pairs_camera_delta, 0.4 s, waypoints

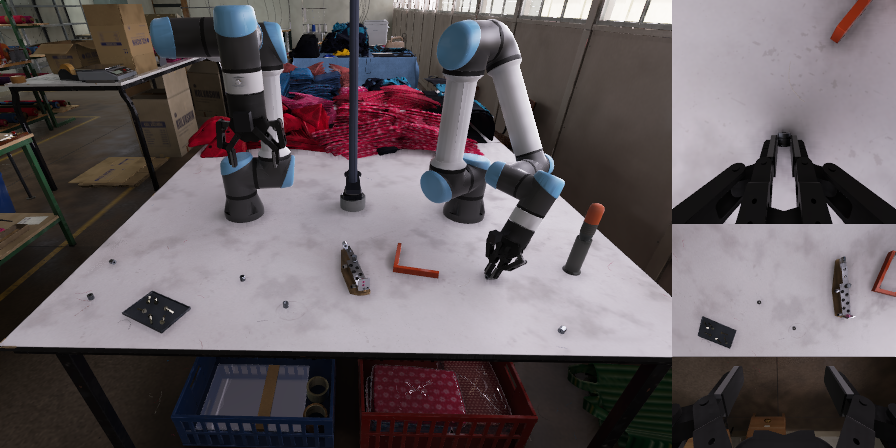R -182 -140 804, 1 86 52, 100 0 -3, 85. L 455 131 1037, -38 87 33, -41 -47 78, 15. Camera 686, -1 -85 -52

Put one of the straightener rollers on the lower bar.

R: position x=-7 y=+3 z=+3 grip=-40 | L: position x=+0 y=-4 z=-3 grip=-2
